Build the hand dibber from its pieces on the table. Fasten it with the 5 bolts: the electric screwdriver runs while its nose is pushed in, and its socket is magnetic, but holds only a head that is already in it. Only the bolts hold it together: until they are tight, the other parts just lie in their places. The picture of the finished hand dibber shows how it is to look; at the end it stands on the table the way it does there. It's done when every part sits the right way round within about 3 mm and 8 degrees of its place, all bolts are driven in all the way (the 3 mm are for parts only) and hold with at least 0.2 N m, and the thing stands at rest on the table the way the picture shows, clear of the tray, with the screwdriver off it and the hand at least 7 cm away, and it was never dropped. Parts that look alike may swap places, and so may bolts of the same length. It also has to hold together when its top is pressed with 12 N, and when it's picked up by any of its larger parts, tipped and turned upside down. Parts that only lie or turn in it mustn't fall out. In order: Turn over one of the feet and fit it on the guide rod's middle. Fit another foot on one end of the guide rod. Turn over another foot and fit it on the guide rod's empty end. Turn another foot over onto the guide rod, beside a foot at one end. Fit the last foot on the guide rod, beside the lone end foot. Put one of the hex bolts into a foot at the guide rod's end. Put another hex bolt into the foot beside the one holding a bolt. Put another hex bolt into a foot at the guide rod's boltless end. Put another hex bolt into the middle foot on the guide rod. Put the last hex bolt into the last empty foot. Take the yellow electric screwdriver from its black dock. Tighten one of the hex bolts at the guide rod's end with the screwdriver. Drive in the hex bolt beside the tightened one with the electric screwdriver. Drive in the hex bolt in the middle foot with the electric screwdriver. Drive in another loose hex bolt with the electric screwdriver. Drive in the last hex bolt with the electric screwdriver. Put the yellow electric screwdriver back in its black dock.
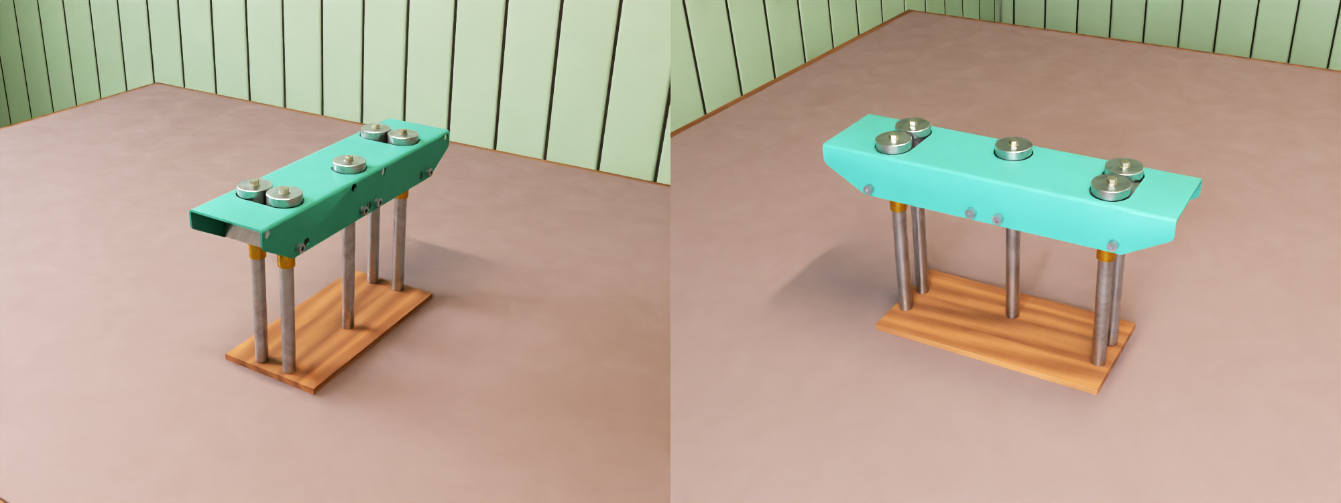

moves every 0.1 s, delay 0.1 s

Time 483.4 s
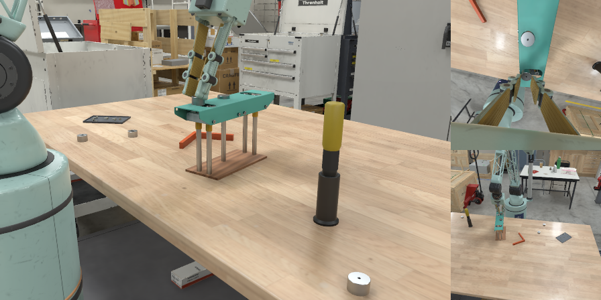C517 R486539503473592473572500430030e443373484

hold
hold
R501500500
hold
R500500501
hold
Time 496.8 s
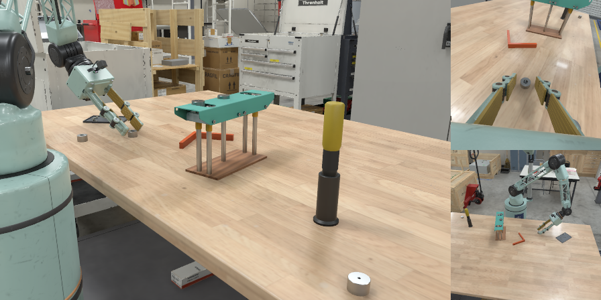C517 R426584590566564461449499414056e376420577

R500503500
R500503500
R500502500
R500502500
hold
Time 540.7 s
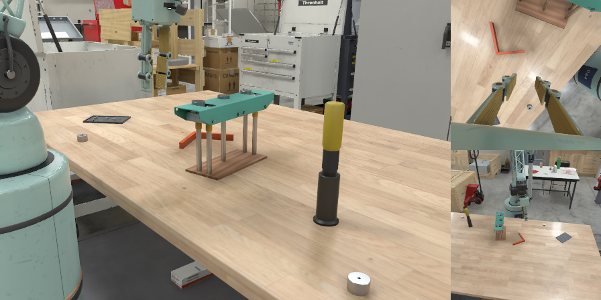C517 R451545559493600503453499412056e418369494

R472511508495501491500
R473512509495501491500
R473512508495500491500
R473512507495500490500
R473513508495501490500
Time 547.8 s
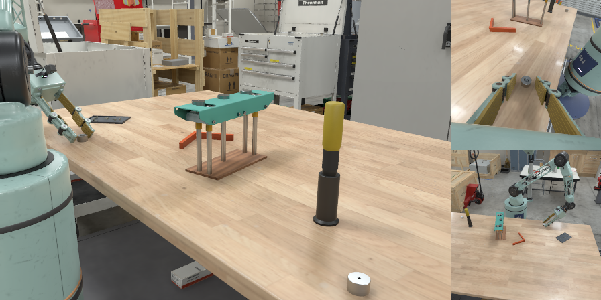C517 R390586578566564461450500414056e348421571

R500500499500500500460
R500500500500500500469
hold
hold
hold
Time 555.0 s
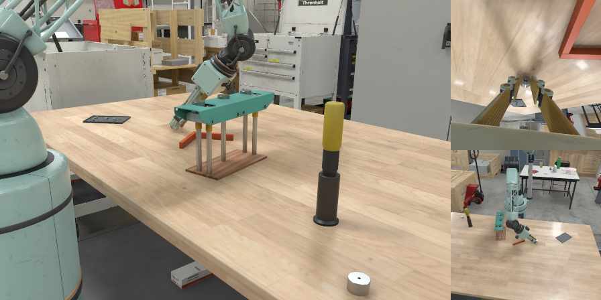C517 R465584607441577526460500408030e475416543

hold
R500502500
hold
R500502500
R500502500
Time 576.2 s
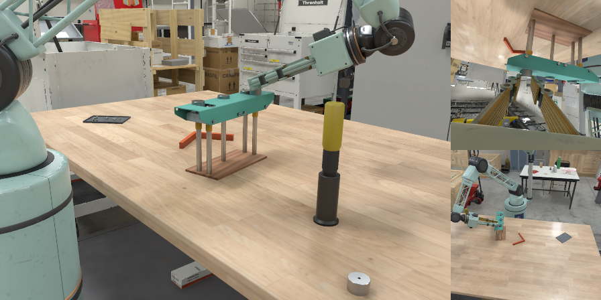C517 R526540535417539541456501410030e516422481

R500502500
hold
R500502500
R500503500
R500504500
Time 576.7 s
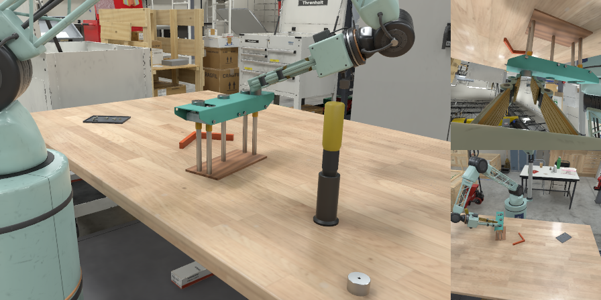C517 R526541535417539541456501410030e516423482

R500503500
R500503499
R500503499
R500503499
hold
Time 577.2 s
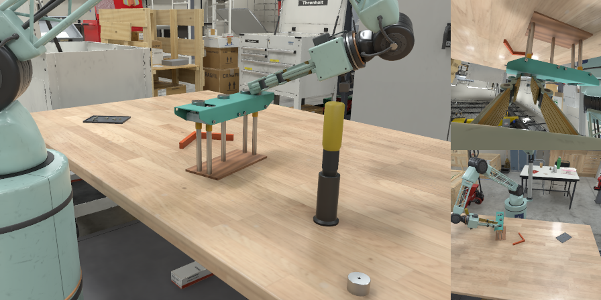C517 R526543535417538541456501410030e517424482

R500502499
hold
R500500500500500500500
hold
hold
hold
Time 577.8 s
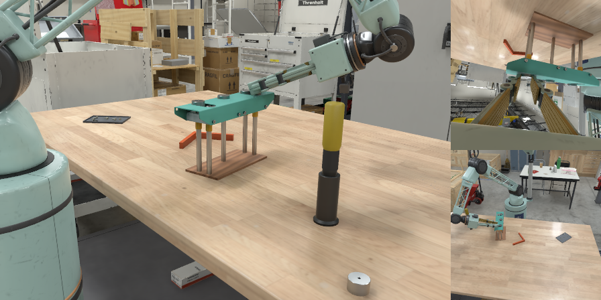C517 R526543535417538541456501410030e518424482

hold
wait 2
R500500499499500500514
R500500499499500500512
hold
R500500500
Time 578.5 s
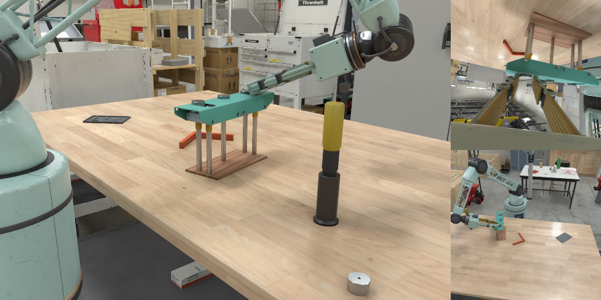C517 R526543534417538541456500410042e517424482

hold
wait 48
R500497500
R500488500
R501479494500500499514
R503475479498500496500
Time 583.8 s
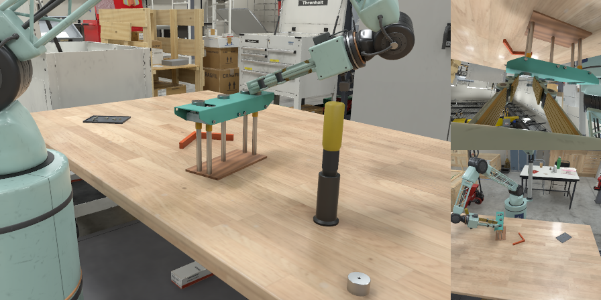C517 R526541534417538541456500410042e516423481

R506475464497501493500
R508476455496502491500
R509479451495502490500
R508480449494501490500
R509481447494501490500
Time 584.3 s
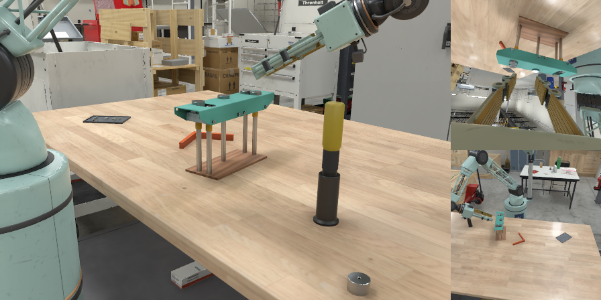C517 R529529516424551541453501412056e505408469

R509483447493500489500
R509485446493500489500
R509486446493500490500
R510488444493501490500
R509489445492501489500
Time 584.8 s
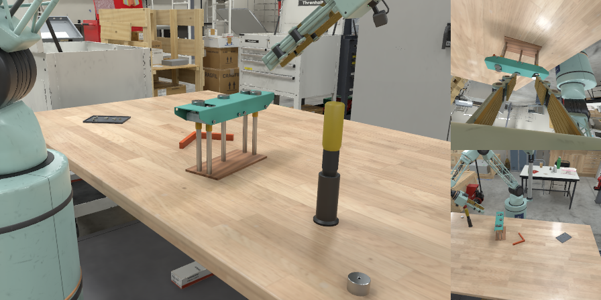C517 R533520488437568538449502414056e490394454

R509490444492500489500
R509492444491500489500
R510495443491501489500
R509496444491501489500
R509500443491501489500
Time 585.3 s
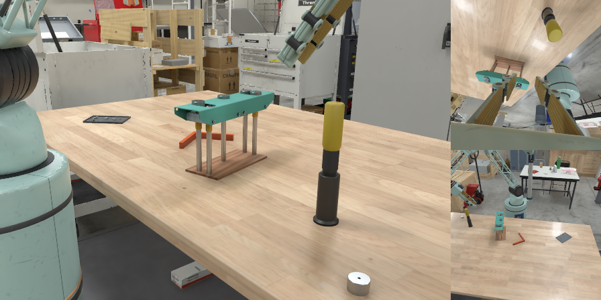C517 R537515459453582532446502416056e476385443

R508502444491501489500
R508505444491501489500
R509508445491501489500
R509512446490501489500
R510517447490501489500
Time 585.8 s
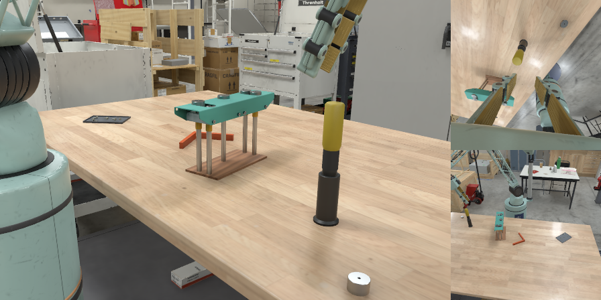C517 R541516429470593523443502418056e466380434

R509521448490501490500
R510526450491502490500
R509531454491502490500
R507537458491501491500
R506541462492501492500
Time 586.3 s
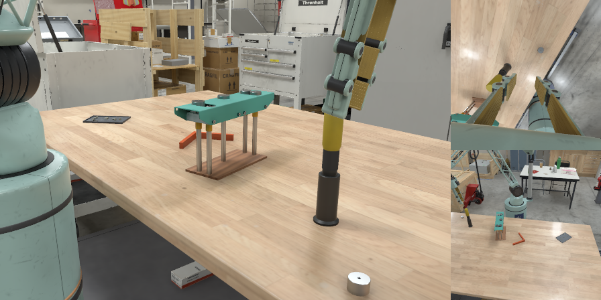C517 R545528403486598512440501420056e464380426

R506546467493501492500
R504550473494501493500
R503553479495501495500
R503554483495500496500
R502553489496500497500
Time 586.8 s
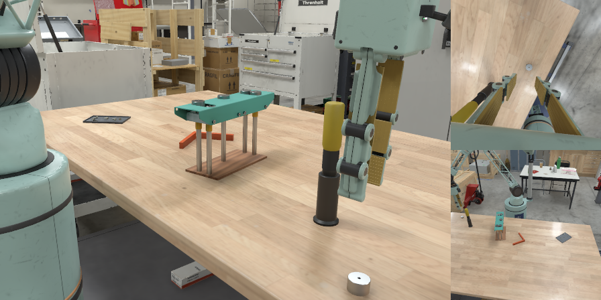C517 R548553386496600504438501421056e472387417

R501548493497500497500
R500538497
R500525499
R500516501
R500510500
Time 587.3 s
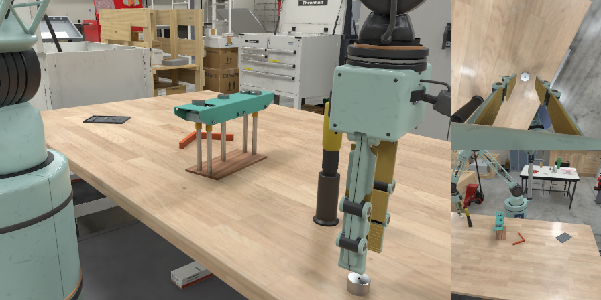C517 R548574383499600501438500421056e484396411

hold
R500501500
hold
hold
hold
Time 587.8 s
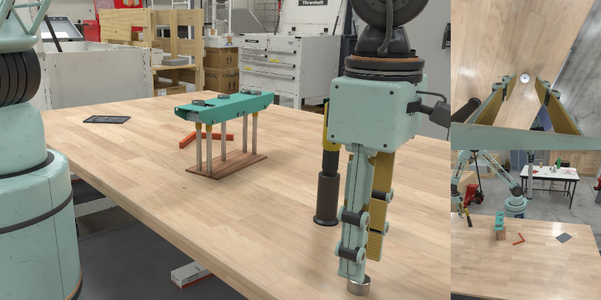C517 R548577383500600500439500421056e485397411

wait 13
R500502500500500500487
R501506501
R501509502
R500510502
R500509501
R500508500
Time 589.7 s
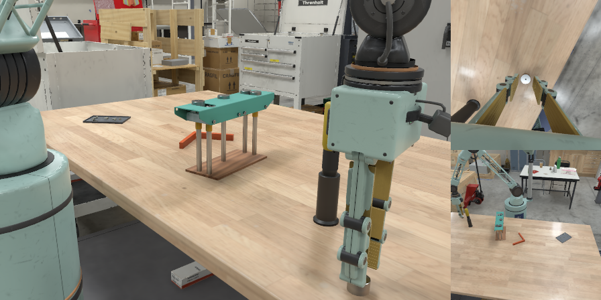C517 R548580383499600500439500421043e487399410

R500506500
R500504500
hold
R500502500
R500501500500500500460
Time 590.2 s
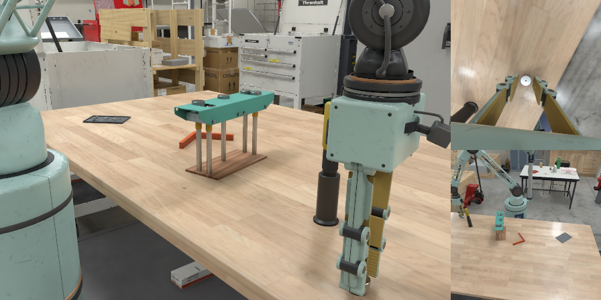C517 R548583383500600500439500421043e489400410

R500501500500500500460
R500500500500500500460
R500500500500500500460
hold
hold
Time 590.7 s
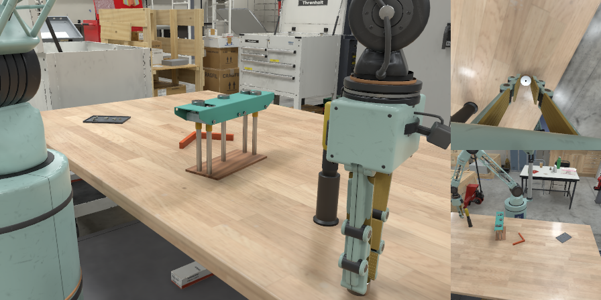C517 R548583383499600500439500421030e489401410

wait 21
R500498500
R500490500
R500479500
R499464502
R497454506
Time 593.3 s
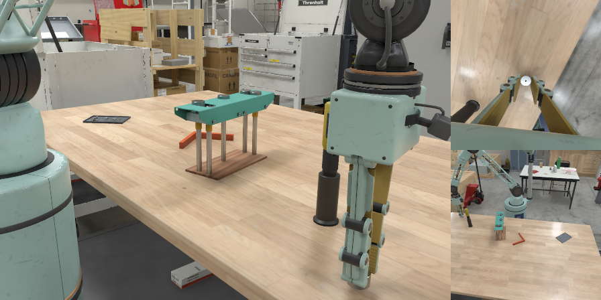C517 R548579383500600500439500421030e486398411

R494450511
R492450516
R489452523
R486455530
R484461535
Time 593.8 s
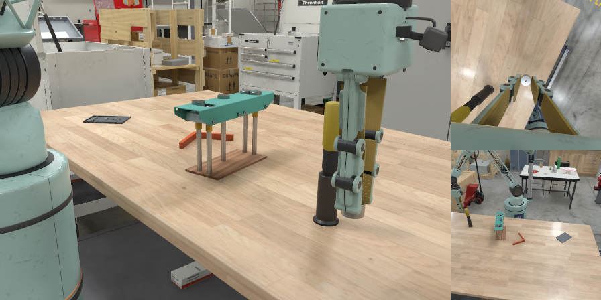C517 R545554390501600500438500421030e469384421

R482466538
R479472541
R477476543
R476481546
R476484548
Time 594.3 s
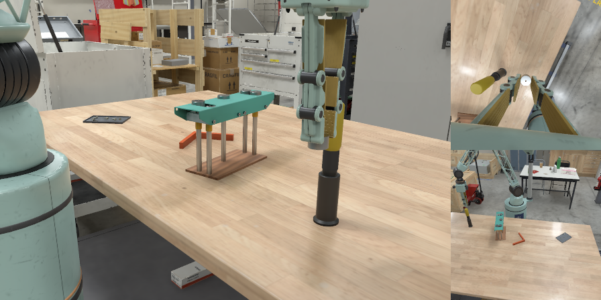C517 R535537411501600499438499421030e450373436

R475488549
R475490549
R475493550
R475495550
R475497550
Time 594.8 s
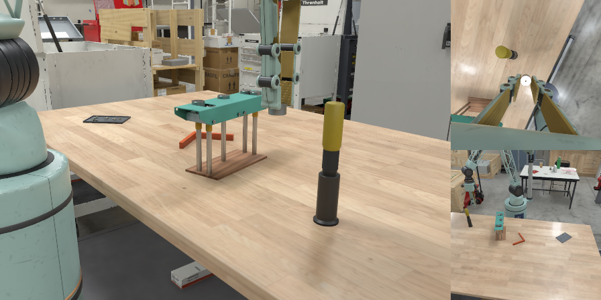C517 R523530436501600498438499421030e435367448

R475499550
R474501550
R475503550
R474505550
R475506550
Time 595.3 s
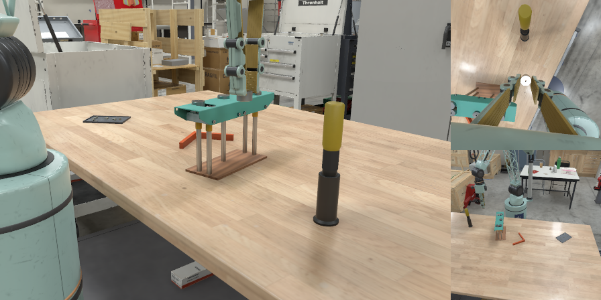C517 R510530462501600497438498421030e424364456

R475507550
R476508549
R478508543
R481508536
R486507526
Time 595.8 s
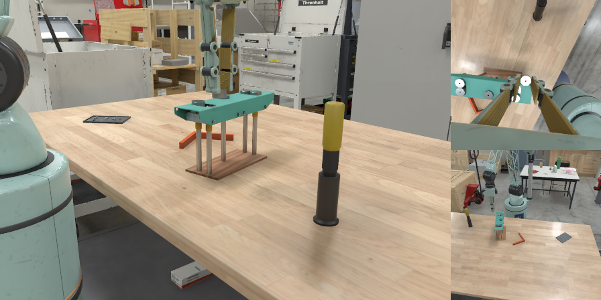C517 R498533487501600497438498421030e420364462

R490506518
R493504512
R496503508
R498502505
R499502504
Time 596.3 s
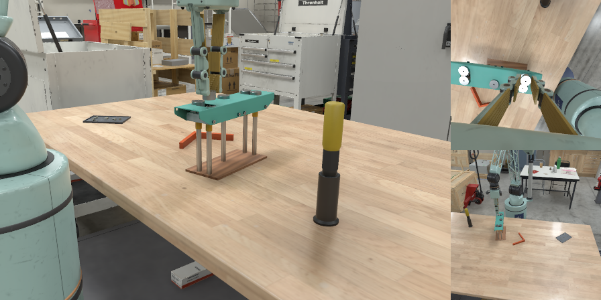C517 R493536497500600500438499421030e420364465

R499501503
R499501502
hold
hold
hold
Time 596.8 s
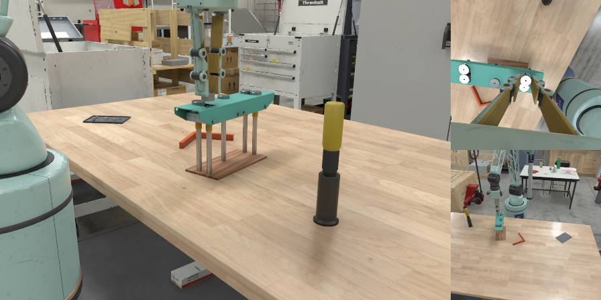C517 R492537498500600500439500421030e421364466

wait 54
R501501500
R501503500
R501505500
R501505500
R501505500
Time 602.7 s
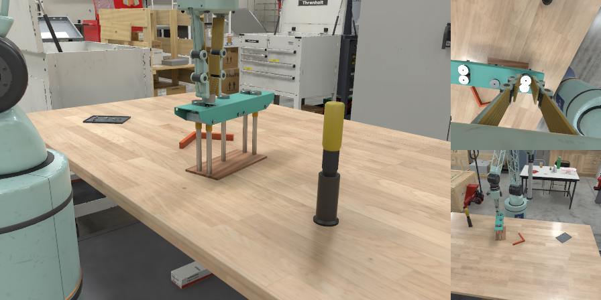C517 R493538498499600500439500421030e422365466

R500504500
R499503500
R500502500
hold
R500501500
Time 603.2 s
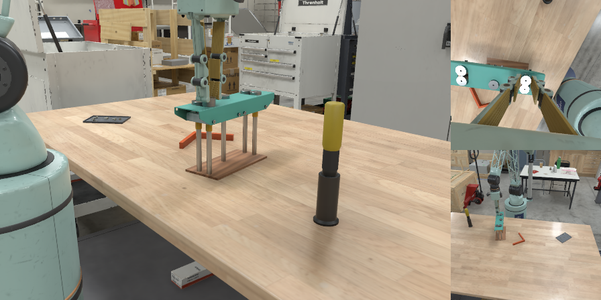C517 R493540498500600500439500421030e424365467

hold
hold
hold
R500500500
hold
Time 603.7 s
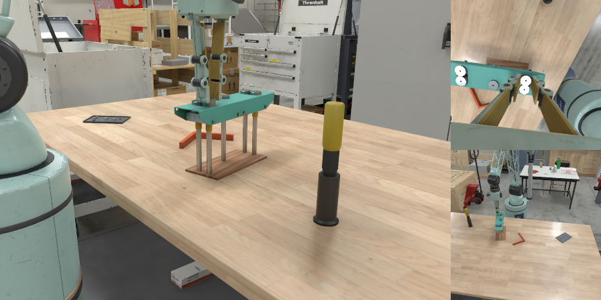C517 R493540498499600500439500421030e424365467

R500500499
R501500499
R501501500
hold
hold
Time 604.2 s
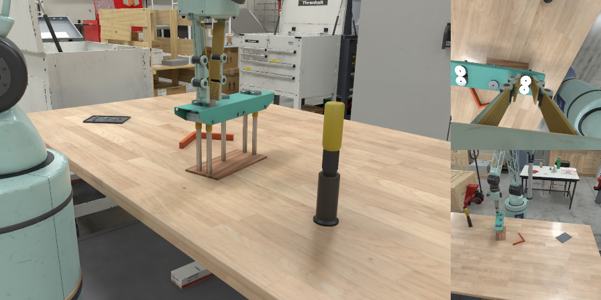C517 R493540498499600500439500421030e425365467

hold
R500502500
hold
R501504500
R501504500
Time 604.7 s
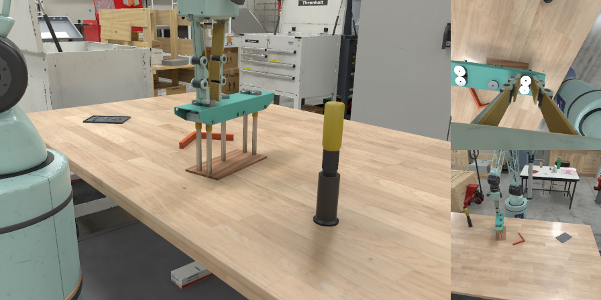C517 R493541498499600500439500421030e425365467

R501503500
R500502500
R501503499
R501503499
hold
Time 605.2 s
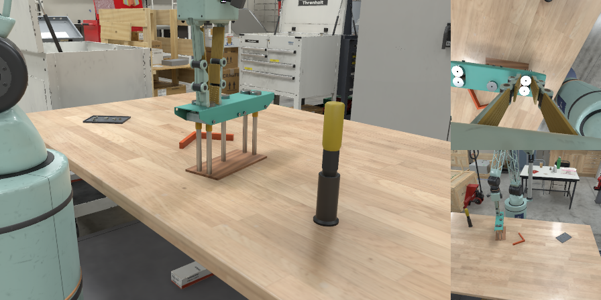C517 R493543498499600500439500421030e426366468

R501501500
hold
hold
hold
hold
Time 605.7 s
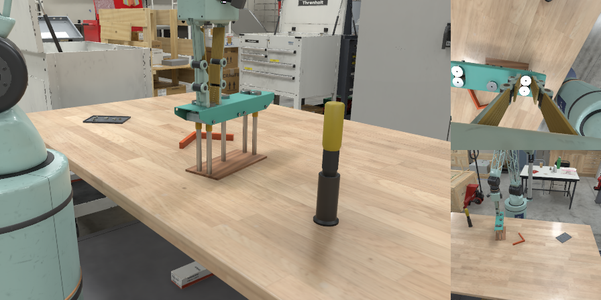C517 R493543498499600500439500421030e427366468

R501502500500500499515
R501502500500500499512
hold
hold
hold
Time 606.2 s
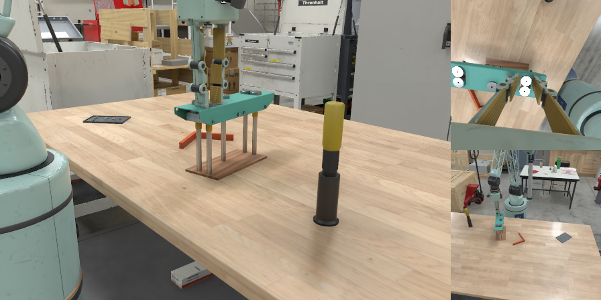C517 R493543498500600500439500421042e426366468

hold
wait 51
R499500499
R499492499
R498482501500500501473
R494473510501500502500
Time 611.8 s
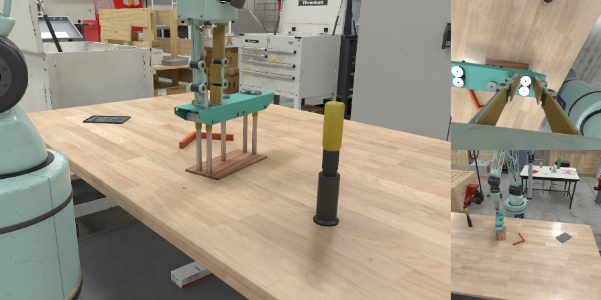C517 R493542498500600500439500421042e425365467

R487472520502500503500
R478479532503500505500
R472489541504500507500
R470499547505500508500
R468503546507500508500
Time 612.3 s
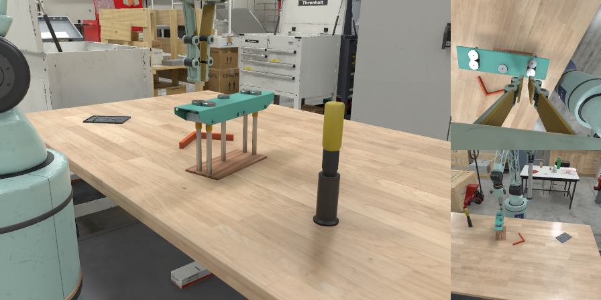C517 R485531510495600503438499421015e416364466

R468506546508500508500
R468508545508500509500
R469509545508500509500
R469510545508500509500
R469511544508501509500
